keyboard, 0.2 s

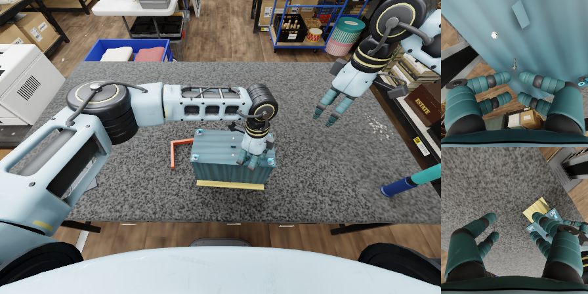R 293 349 330, 0 100 0, -71 0 -70, 56, tips 19 -36 131, 19 36 131, -19 36 131, -19 -36 131. L 109 504 262, 10 99 -14, 59 6 81, 9, tips 19 13 110, 19 -12 109, -19 -12 109, -19 12 109. Base. Head 0 58. Camera 1452, 0 85 53, 100 0 0

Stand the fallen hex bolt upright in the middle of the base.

L> a1 f3 k4 e1 j3
